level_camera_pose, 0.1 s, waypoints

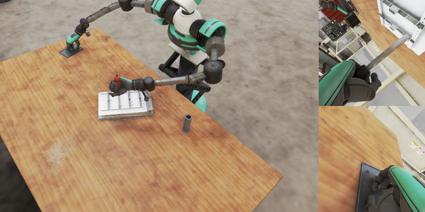R -566 1114 1531, -9 100 -2, -82 -8 -57, 2, tips 17 35 106, 18 59 108, 6 43 74, -10 41 66, -21 39 59. L -212 923 917, -81 12 -57, 55 -16 -82, 0, tips 35 -63 103, 20 -37 68, 5 -36 69, -9 -31 64, -22 -30 62. Base. Camera 1115, 4 74 67, 100 -6 0
R359778633491600498418492443002t500500500i500500500m500500500r500500500l500500500 L447731479419512443555484418000t500500500i500500500m500500500r500500500l500500500 B500500500

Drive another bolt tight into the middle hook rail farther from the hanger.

R359779633491600498418491443000 Lt499498499i501491488m500491487r499490490l500491485
